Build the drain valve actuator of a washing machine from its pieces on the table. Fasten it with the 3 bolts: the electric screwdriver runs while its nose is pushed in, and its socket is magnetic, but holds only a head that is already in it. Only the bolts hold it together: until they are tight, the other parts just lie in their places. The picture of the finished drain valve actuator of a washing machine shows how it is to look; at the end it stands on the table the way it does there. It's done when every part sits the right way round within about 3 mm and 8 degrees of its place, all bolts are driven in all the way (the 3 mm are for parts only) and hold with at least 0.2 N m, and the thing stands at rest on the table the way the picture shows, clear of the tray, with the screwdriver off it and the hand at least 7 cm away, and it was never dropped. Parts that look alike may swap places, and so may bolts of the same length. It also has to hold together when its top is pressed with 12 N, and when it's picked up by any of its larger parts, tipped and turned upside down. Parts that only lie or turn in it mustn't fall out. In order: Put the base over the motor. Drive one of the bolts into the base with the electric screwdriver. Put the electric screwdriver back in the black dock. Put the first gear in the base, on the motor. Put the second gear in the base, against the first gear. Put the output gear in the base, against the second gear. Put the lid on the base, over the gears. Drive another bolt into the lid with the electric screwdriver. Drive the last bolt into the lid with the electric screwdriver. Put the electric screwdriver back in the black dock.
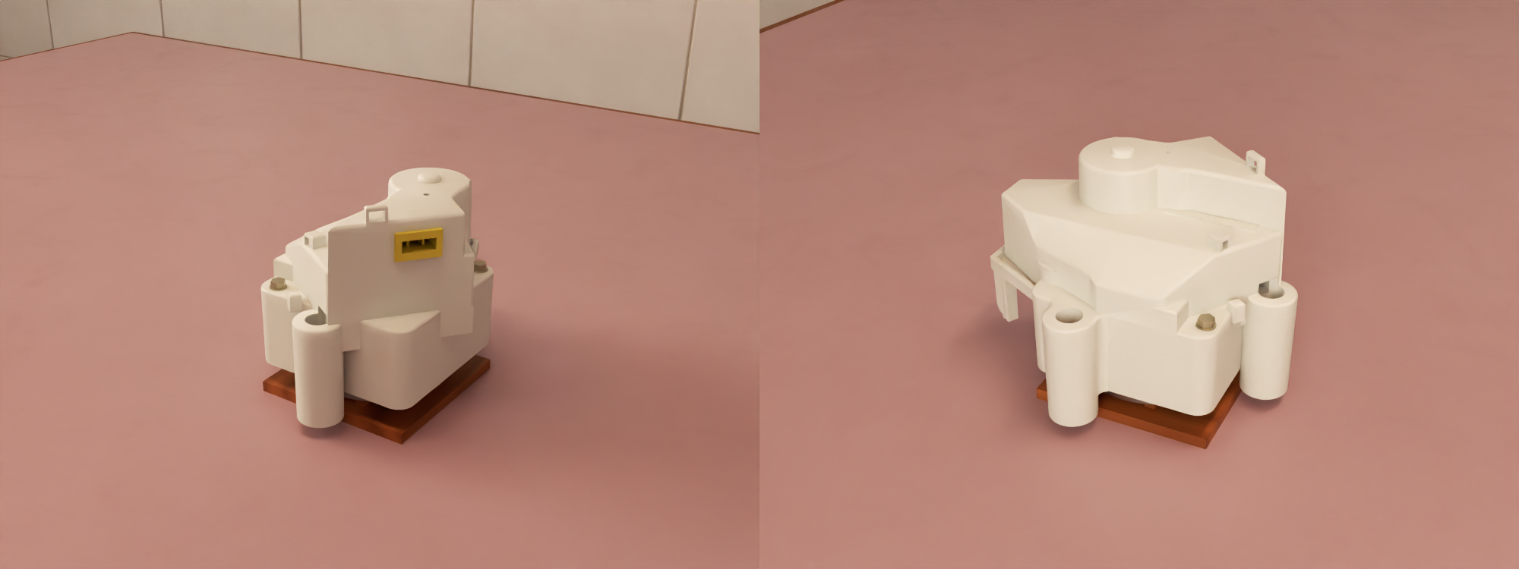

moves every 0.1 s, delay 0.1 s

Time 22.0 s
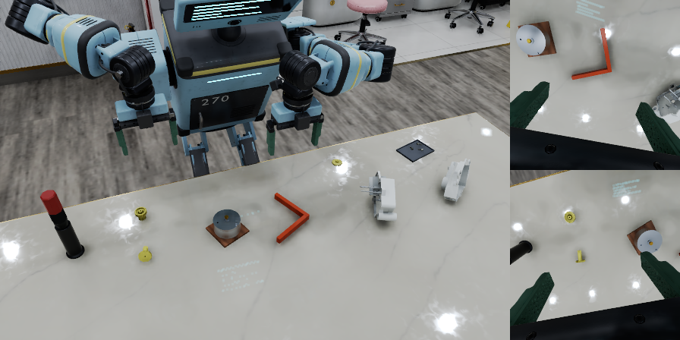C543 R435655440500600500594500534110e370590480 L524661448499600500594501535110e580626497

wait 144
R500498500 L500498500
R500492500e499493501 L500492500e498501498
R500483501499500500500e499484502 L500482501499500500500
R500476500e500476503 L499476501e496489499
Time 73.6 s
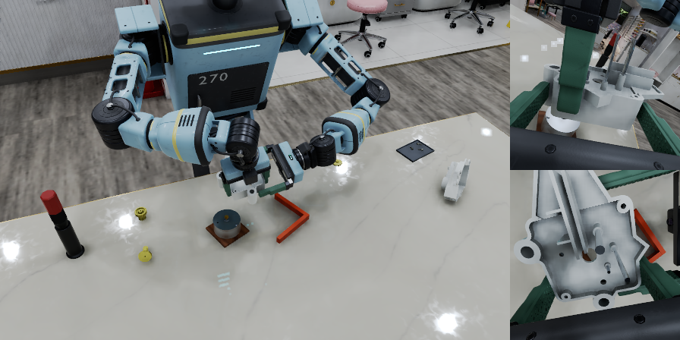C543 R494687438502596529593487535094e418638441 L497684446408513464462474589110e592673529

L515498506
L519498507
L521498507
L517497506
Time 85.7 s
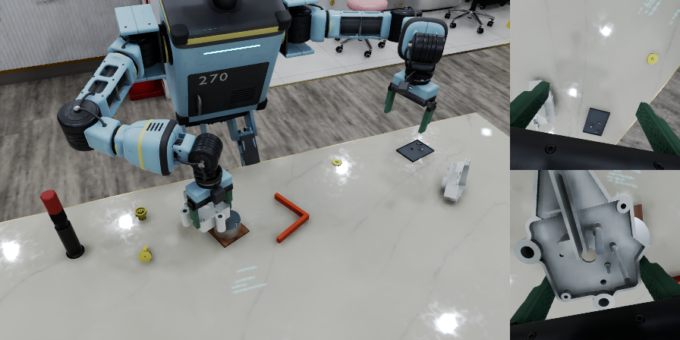C543 R474703427500600500575500566094e398641443 L605665483499600499441500581110e616625558

R522509508
R512514505
R505518502e507506500
R502520500
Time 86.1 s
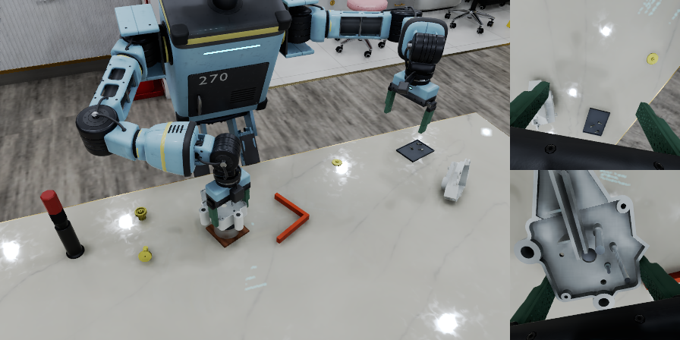C543 R483706430501600500574499567094e407645442 L605664483499600499441500581110e616625558

R500519499
R499515500
R499509501
R500504500
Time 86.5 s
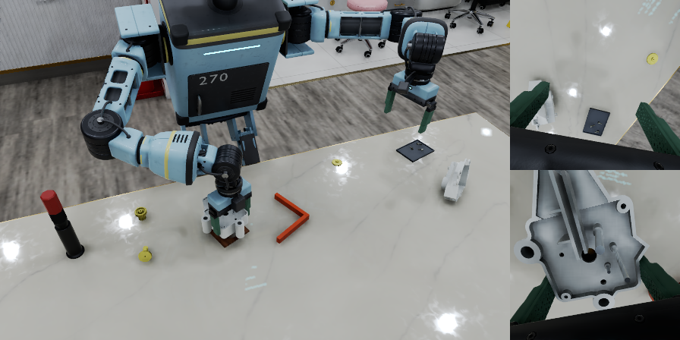C543 R484715430501600500574499567094e408648443 L605664483499600499441500581110e616626558

hold
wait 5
R500500500
R500501500
R500502500
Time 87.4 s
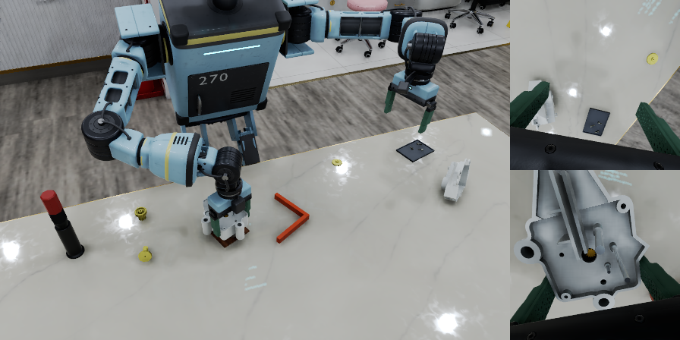C543 R484716430501600500574499567094e408649443 L605664483499600499441500581110e616626558

R500503500
R500503501
R500503501
R500503500
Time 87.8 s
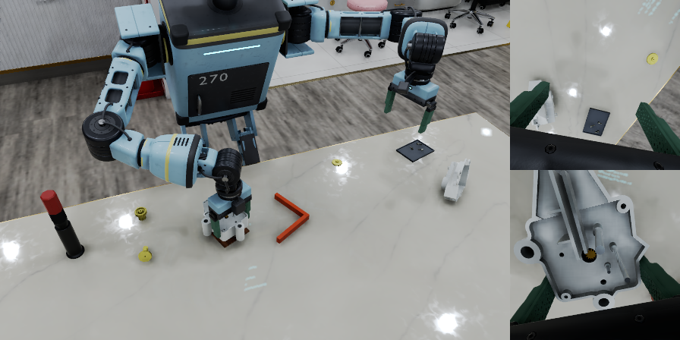C543 R484717430501600500574499567094e408649443 L605664483499600499441500581110e616626558

R500503500
R500502500
R500502500
R500503500
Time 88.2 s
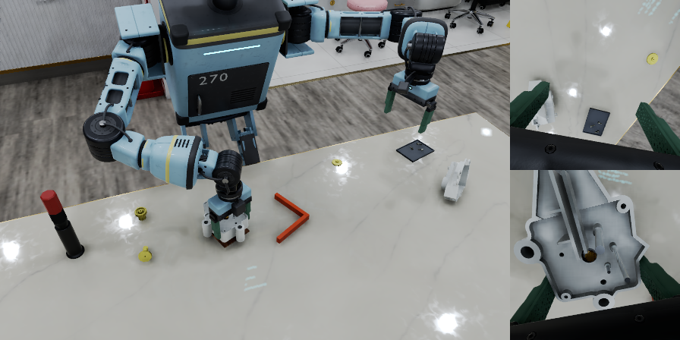C543 R484718430501600500574499567094e408650443 L605664483499600499441500581110e616626558

R500504500
R500500500
hold
hold
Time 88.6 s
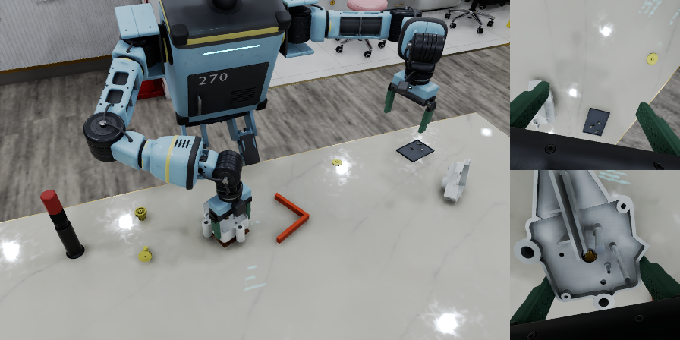C543 R484719430501600500574499567094e408650443 L605664483499600499441500581110e616626558

hold
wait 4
R500501499
R501502497
R501502498
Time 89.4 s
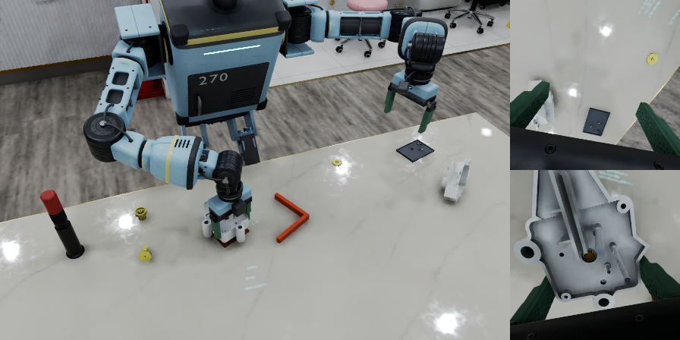C543 R484719430501600500574499567094e409650443 L605664483499600499441500581110e616626558

R501502499
R501502501
R500502502
R498501501
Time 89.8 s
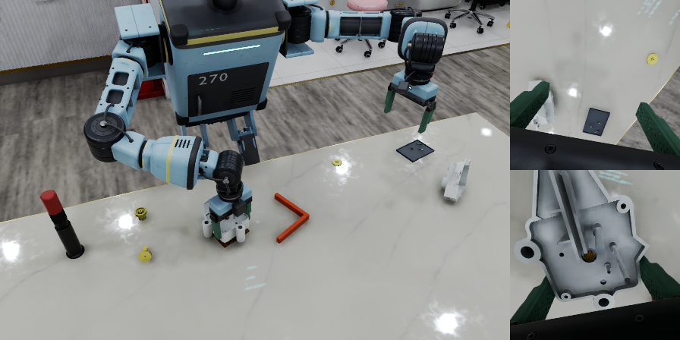C543 R484719431501600500574499567094e409650443 L605664483499600499441500581110e616626558

R497501500
R497501499
R498501498
hold
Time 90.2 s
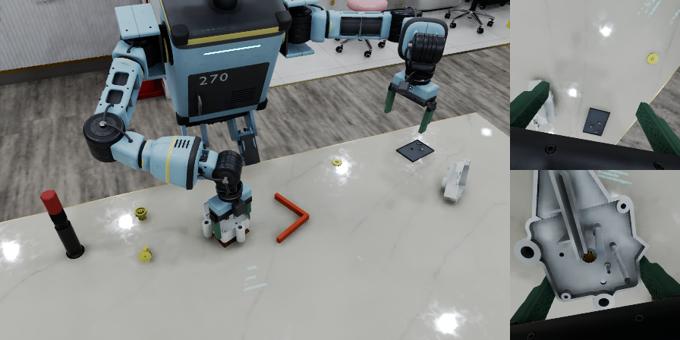C543 R484719431502600500575499567094e408650443 L605665483499600499441500581110e616626558

R500500498
R500500499
hold
R500500500
R499500501
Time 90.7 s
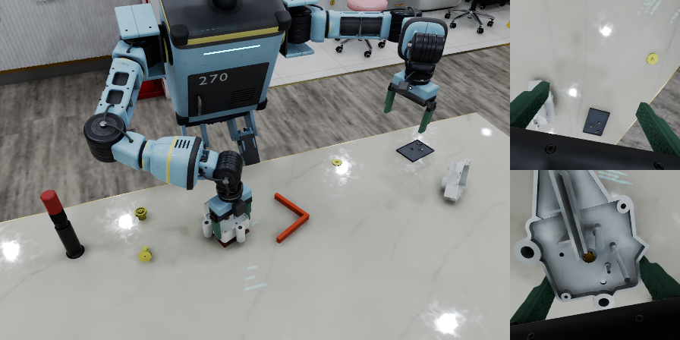C543 R484719431501600500575499567094e409650443 L605664483499600499441500581110e616626558

R498501500
hold
R498501499
R499502499
R499503499
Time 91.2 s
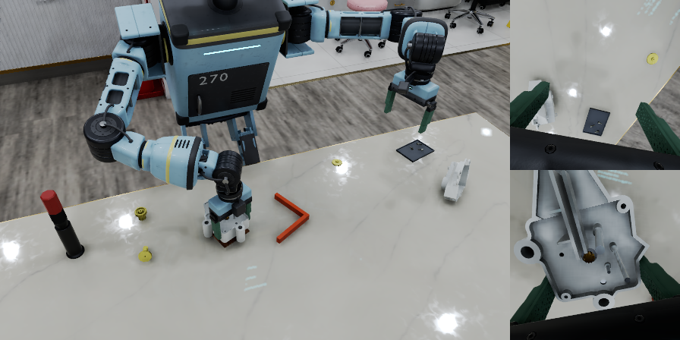C543 R484719431502600500575499567094e408651444 L605664483499600499441500581110e616626558

hold
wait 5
R499502498
R499503499
R499505499
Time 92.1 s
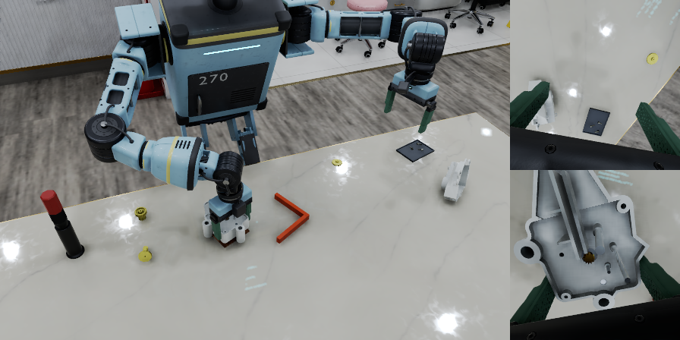C543 R484719431501600500575499566094e409651444 L605664483499600499441500581110e616626558

hold
R500500499500500500500
R499500499
hold
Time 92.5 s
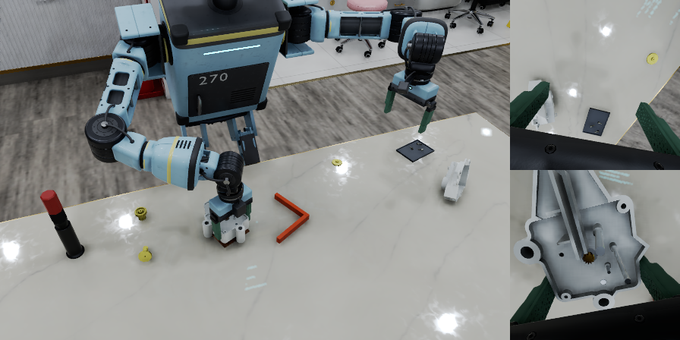C543 R484720431501600500575500566094e409651444 L605665483499600499441500581110e616626558

hold
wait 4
R499500499500499500515
R499500498
R499499498
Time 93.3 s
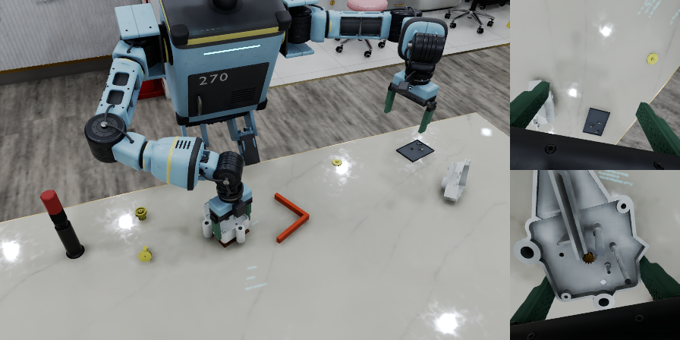C543 R484720430501600500575500567097e409651444 L605664483499600499441500581110e616626558

R500497499
R500494500
R500487500
R500479500
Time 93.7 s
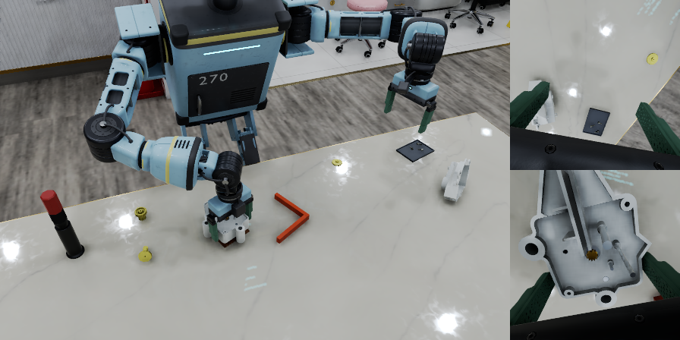C543 R484718430501600500574500567109e408650443 L605664483499600499441500581110e616626558

R500472500
R499467500
R500467501
R500471501
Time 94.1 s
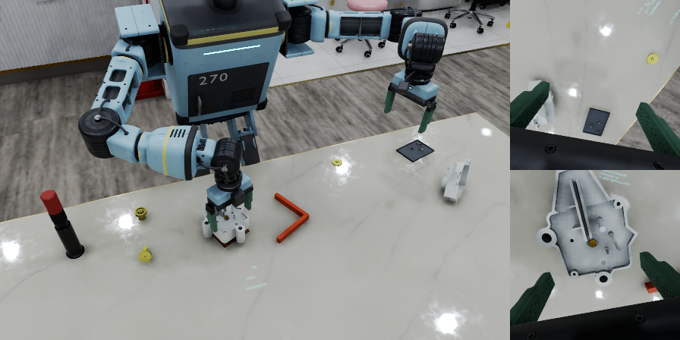C543 R484707430501600500574499567109e407645442 L605664483499600499441500581110e616626558

R500479501e499487498
R500486500
R500494501
hold
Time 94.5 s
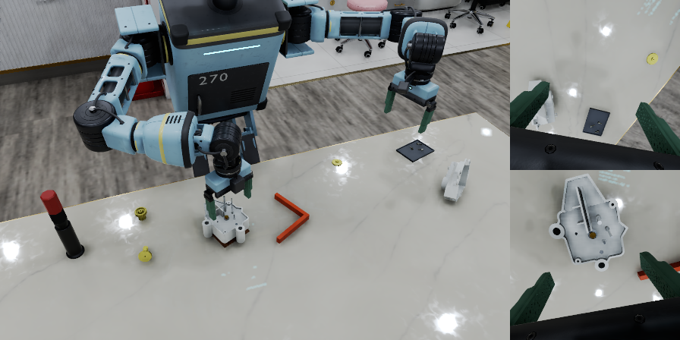C543 R484697430501600500574499567109e407640442 L605664483499600499441500581110e616626558

R500500500
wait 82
R499499500 L501501501500499500460
R495498498 L503504504501497500460
R488495496 L506508508502495500460
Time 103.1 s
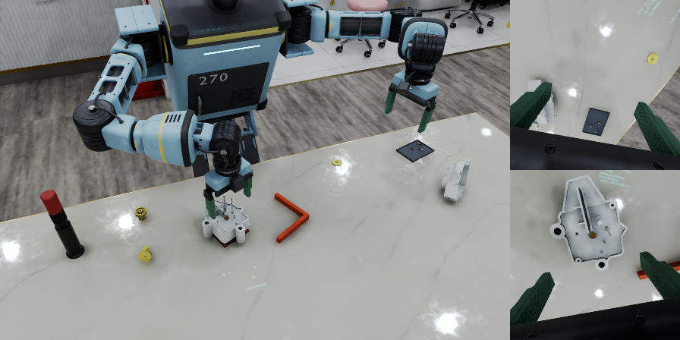C543 R483696430501600500574499567109e407640441 L605665484499600500440500580097e616626559

R478490494 L511514513502491500460
R470486492 L516519518503487500460
R462483489 L520525524505483500462
R457481487 L524529528505481499500
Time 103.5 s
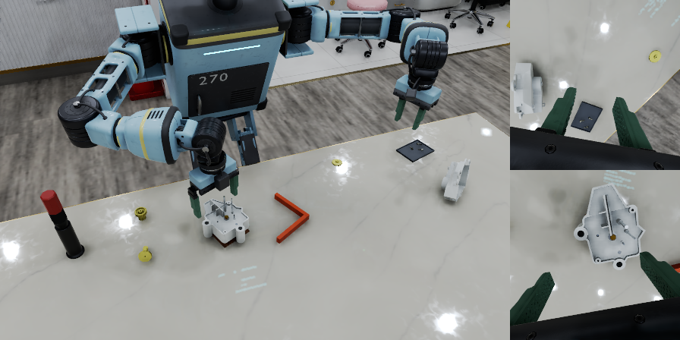C543 R473691427501600500574499567109e398638442 L611672490499600504428496570040e616627563

R453480488e460487512 L525531529505480499500
R452479489 L525531529506480499500
R452478489 L524532528506480498500
R453478488 L523532527506480497500
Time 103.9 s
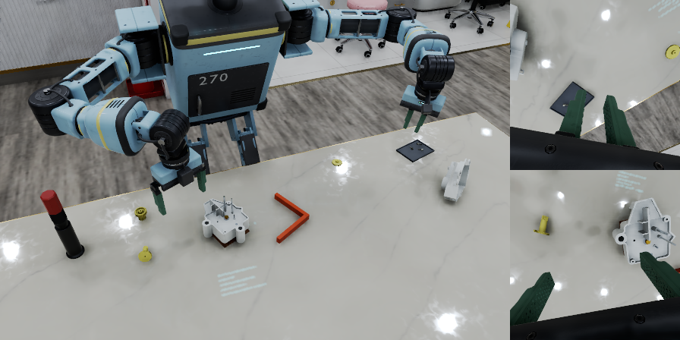C543 R452682421501600500574499567109e381633447 L622685503497599512411492544023e616630572

R453478489 L524533528506479497500
R454477490 L525531529506479497500
R455478490e474489519 L524531528506480497500
R456480489 L522530526506481496500
